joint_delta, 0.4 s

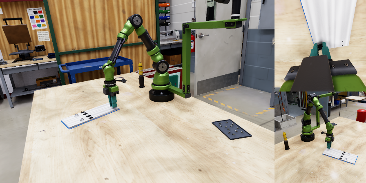R joints 14 23 14 124 -20 40 -17, 339 -6 33, 0 0 -100, 25 -97 0, 17. Camera 621 1013 473, -38 -86 -33, -90 43 -8

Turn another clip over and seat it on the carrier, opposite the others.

R500506495518502473510494
